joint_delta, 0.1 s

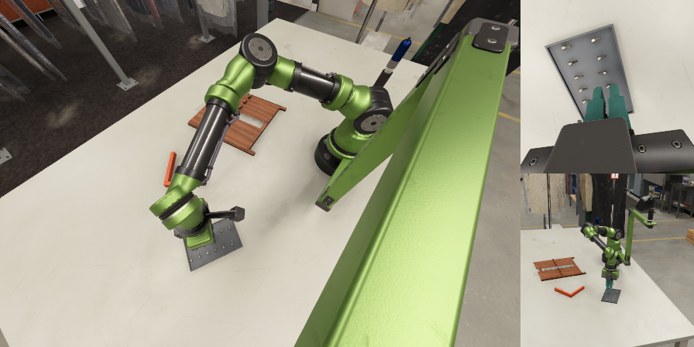R joints -28 68 75 86 -96 90 27, 178 463 50, 3 3 -100, 82 -57 0, 9. Camera 19 448 528, 28 -38 -88, -80 -59 0

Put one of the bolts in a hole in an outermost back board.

R490499491481503504582501
